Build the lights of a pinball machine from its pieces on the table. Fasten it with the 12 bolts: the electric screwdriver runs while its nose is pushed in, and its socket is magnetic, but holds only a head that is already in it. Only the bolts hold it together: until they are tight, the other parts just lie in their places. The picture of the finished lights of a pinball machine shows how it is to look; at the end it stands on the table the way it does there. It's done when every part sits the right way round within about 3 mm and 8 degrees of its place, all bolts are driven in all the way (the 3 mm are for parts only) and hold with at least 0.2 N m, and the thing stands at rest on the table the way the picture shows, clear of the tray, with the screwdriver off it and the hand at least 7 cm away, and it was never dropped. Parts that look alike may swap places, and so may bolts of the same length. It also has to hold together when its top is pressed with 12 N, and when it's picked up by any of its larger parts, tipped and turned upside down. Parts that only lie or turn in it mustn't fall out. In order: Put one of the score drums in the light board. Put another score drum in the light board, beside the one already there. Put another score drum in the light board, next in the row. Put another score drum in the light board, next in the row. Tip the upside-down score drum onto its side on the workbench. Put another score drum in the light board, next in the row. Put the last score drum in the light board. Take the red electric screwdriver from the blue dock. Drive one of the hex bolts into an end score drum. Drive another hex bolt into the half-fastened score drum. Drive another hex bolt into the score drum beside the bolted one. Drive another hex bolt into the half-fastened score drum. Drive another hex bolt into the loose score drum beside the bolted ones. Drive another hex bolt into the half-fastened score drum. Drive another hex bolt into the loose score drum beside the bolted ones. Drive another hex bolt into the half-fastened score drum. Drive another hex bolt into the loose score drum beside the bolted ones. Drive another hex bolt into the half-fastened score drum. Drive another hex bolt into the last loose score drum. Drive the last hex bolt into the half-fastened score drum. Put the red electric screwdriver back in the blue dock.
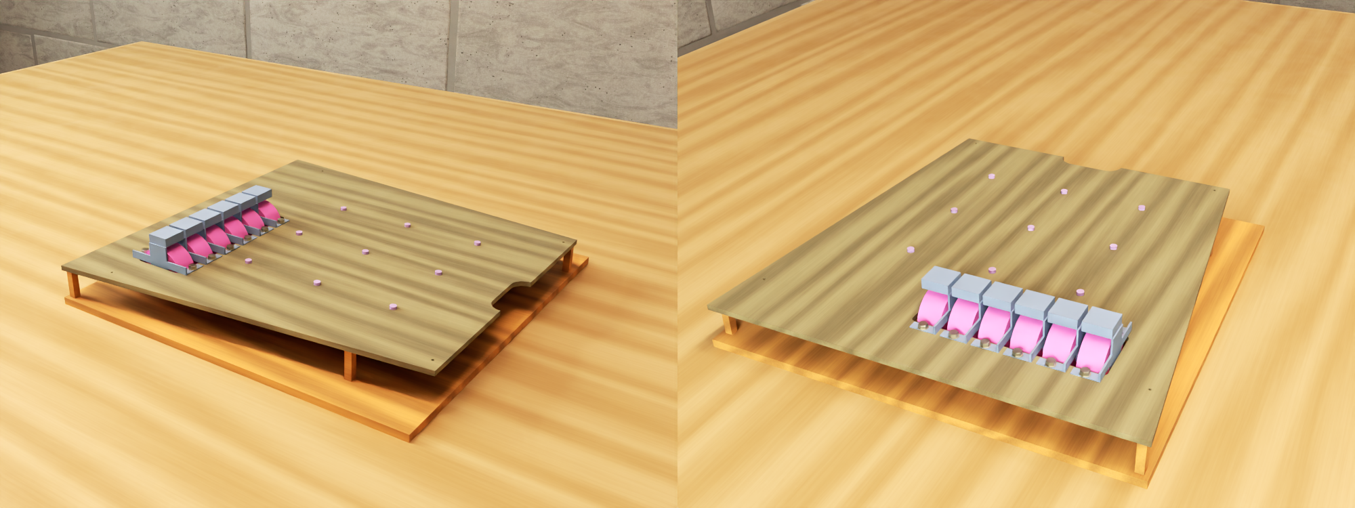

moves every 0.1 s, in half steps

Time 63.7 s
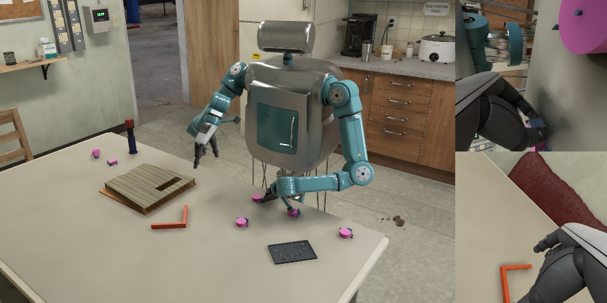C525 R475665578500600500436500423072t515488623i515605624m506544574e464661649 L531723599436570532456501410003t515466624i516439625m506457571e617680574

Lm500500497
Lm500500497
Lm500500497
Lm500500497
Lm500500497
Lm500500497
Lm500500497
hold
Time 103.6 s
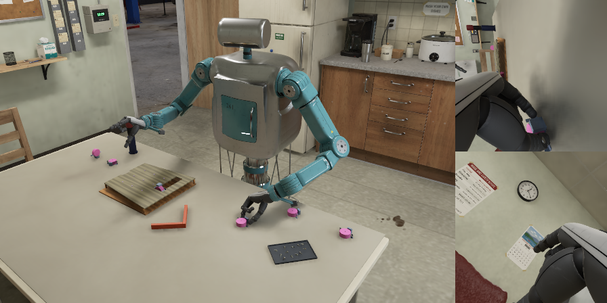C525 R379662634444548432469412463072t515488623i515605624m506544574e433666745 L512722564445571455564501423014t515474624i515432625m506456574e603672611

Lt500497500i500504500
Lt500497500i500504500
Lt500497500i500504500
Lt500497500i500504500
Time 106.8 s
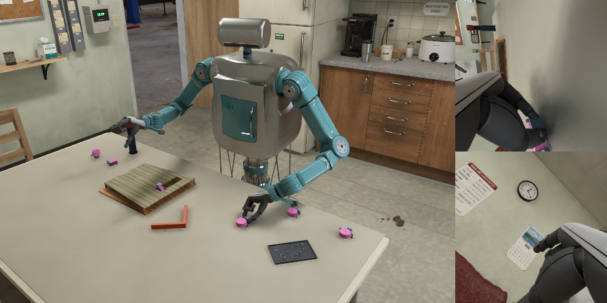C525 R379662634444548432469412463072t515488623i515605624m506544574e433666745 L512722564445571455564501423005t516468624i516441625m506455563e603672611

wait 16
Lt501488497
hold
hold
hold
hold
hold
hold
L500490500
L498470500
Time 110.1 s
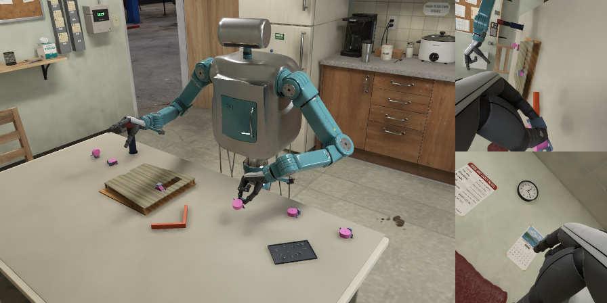C525 R379662634444548432469412463072t515488623i515605624m506544574e433666745 L508700567452583472568516429005t516468624i516441625m506455563e604666601

L479472508535492492500
L479478508535492490500
L479484508533492490500
L481490505533492488500
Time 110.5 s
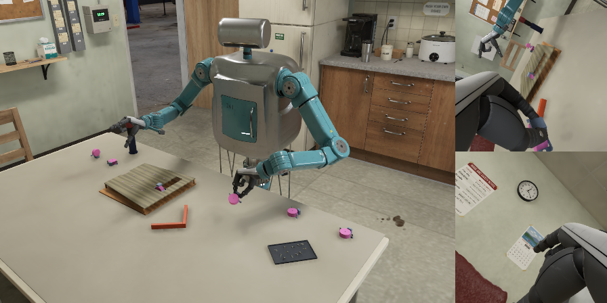C525 R379662634444548432469412463072t515488623i515605624m506544574e433666745 L504696569459591492574528439005t516468624i516441625m506455563e598666595

L483496505532494486500
L484498503532494486500
L486500502532492484500
L487500504532492482500
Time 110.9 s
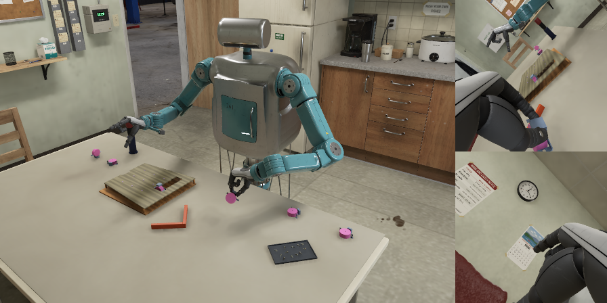C525 R379662634444548432469412463072t515488623i515605624m506544574e433666745 L501695571469594512580533450005t516468624i516441625m506455563e591666590

L486500502530492483500
L488500500529492481500
L490502500529492481500
L490502500529492479500
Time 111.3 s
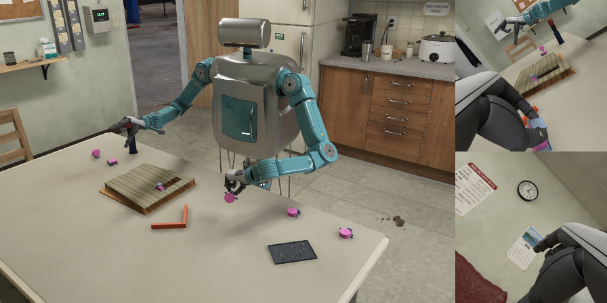C525 R379662634444548432469412463072t515488623i515605624m506544574e433666745 L499696572481593532587530462005t516468624i516441625m506455563e584666586

L489502498527492479500
L491502495527492477500
L493502495527492477500
L493502495524490476500
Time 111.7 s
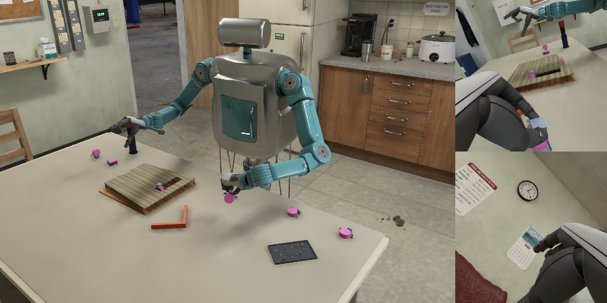C525 R379662634444548432469412463072t515488623i515605624m506544574e433666745 L497696572494586550594522473005t516468624i516441625m506455563e577665583

L491502493522490476500
L493502493522492474500
L495502493522492474500
L495502493520492476500
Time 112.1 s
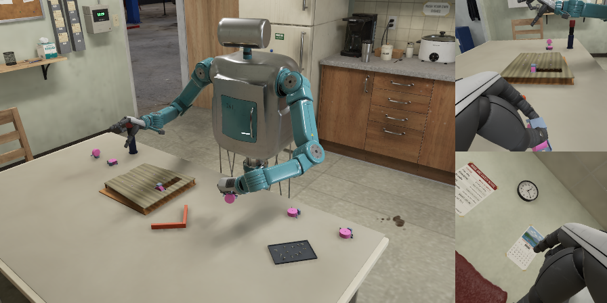C525 R379662634444548432469412463072t515488623i515605624m506544574e433666745 L496696572506577564598507482005t516468624i516441625m506455563e570663580

L495502493515494483500
hold
hold
hold
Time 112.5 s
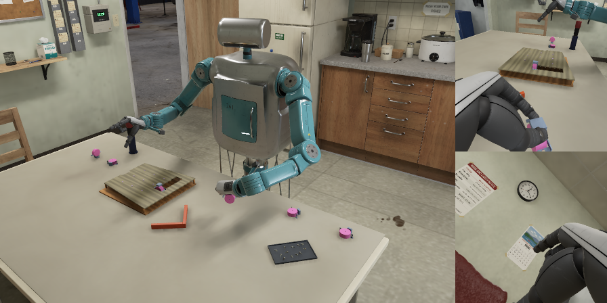C525 R379662634444548432469412463072t515488623i515605624m506544574e433666745 L496696571510571569599501485005t516468624i516441625m506455563e567662578

hold
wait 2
B500500499
Lt502487496 B501497491
B502491478
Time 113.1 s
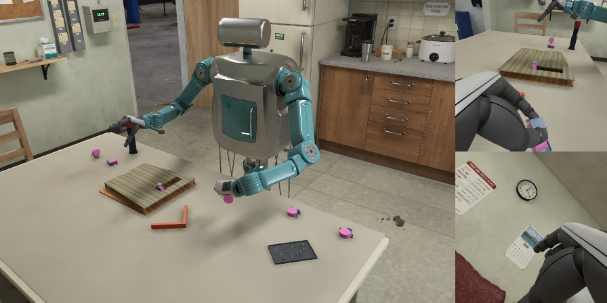C525 R377662637443548433469412464072t515488623i515605624m506544574e433666746 L493696572511572569599501483005t516468624i516440625m506455563e565662578

B503485463
B505481451
B505477441
B505474434
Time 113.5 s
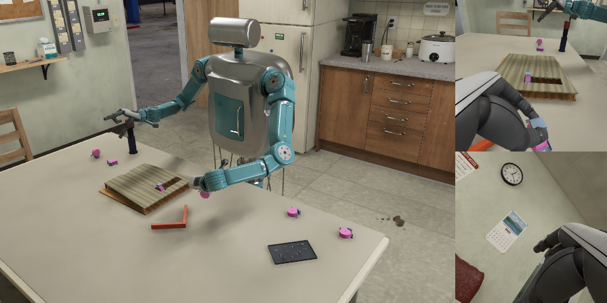C525 R363662666433548443463412469072t515488623i515605624m506544574e436666763 L467696583522571566595501467005t516467624i516440625m506455563e543662578

L500498502 B506473429
Lt501487496 B506473429
B505473432
B505475438
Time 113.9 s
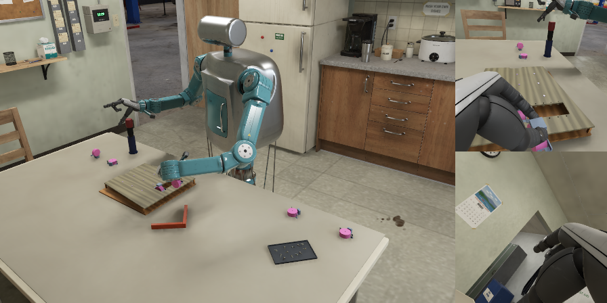C525 R353662708423548459457412478072t515488623i515605624m506544574e444666788 L436696605536571560585501448005t516467624i516440625m506455563e509662584

B505479446
B504484457
B502489471
L502500498500498500500 B501495485
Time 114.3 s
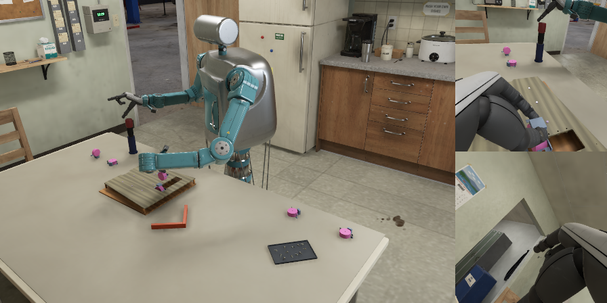C525 R351662732418548468455412483072t515488623i515605624m506544574e452666802 L422696620543572555579501438005t516467624i516440625m506455563e488662591

hold
hold
hold
hold
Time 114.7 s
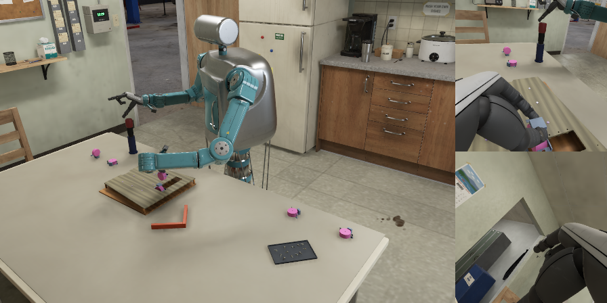C525 R351662732418548468455412483072t515488623i515605624m506544574e453666802 L422696620543572555579500439005t516467624i516440625m506455563e488662591

hold
hold
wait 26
L502510502t500490497i501509497
L505524503500498502500t500491498i501508498
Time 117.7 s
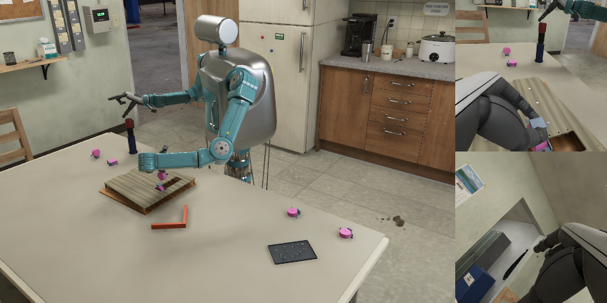C525 R351662732418548469455412483072t515488623i515605624m506544574e453666802 L422697620543572555579501439005t516468624i516440625m506455563e488662591

L505536503t500492498i501507498
L500540502t501493498i501506498
L500532502t501494498i501506498
L500514500m500500501
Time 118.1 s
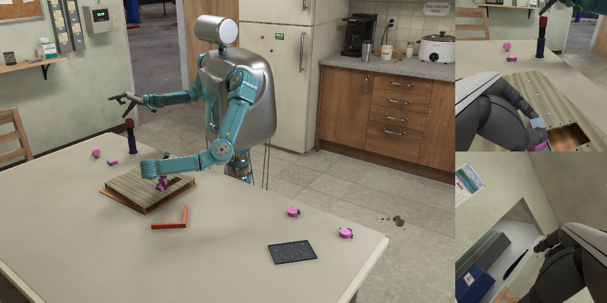C525 R351662732418548469455412483072t515488623i515605624m506544574e453666802 L422704620542572556579501439005t516467624i516440625m506455563e488664593

Lt500495499m500501501
Li500505499
Lm500501501
Lm500500501
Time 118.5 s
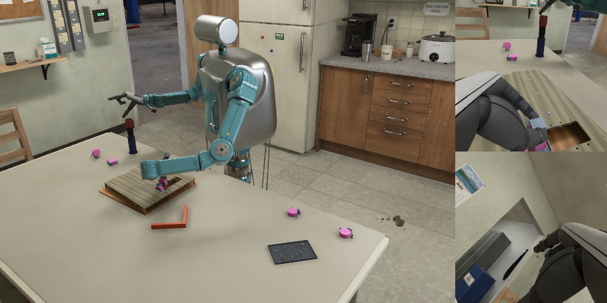C525 R351662732418548469455412483072t515488623i515605624m506544574e453666802 L422704620542572556579501439005t515468624i515439626m506456564e488664593

hold
Lm500500501
Lm500500501
hold
Lm500500501
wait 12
L500504500
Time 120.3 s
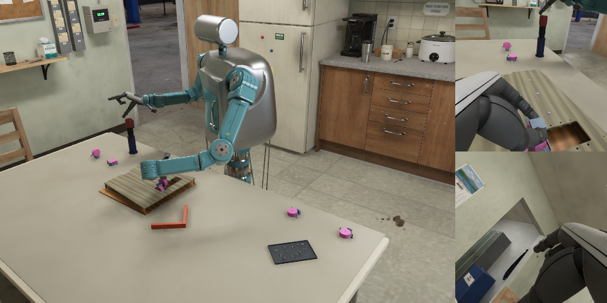C525 R351662732418548469455412483072t515488623i515605624m506544574e453666802 L422704620541572556579501439005t515468624i515439626m506456566e488664593

L500508500
L500510500
L500512500500500498500
L500512500
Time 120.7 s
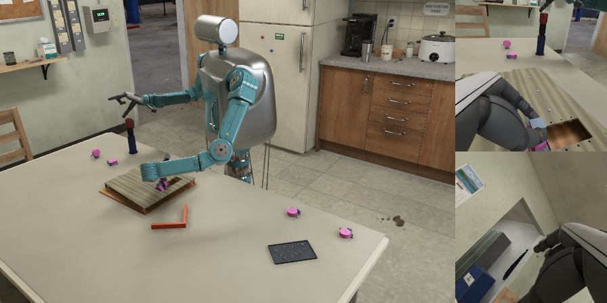C525 R351662732418548469455412483072t515488623i515605624m506544574e453666802 L422707620542571556579501439005t515468624i515439626m506456566e487664594

L500510498
L500512498
L500512498
L500512498
